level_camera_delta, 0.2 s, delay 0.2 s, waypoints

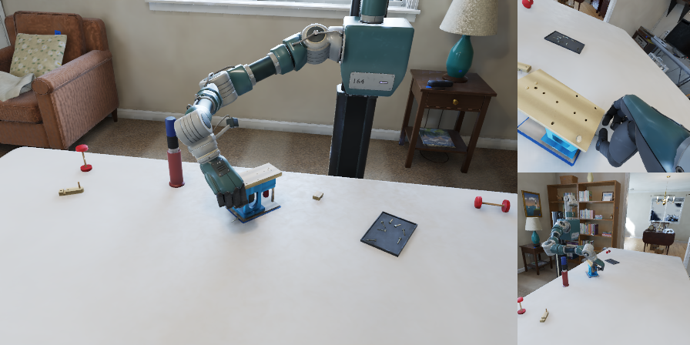R -53 608 862, 10 98 15, 64 5 -77, 0, tips 17 37 106, 18 58 108, 6 43 74, -10 40 66, -21 39 60. Base. Camera 662, 1 51 86, 100 -1 0

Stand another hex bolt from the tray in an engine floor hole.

R499504500500500500500t500500500i500500500m500500500r500500500l500500500 B500499500
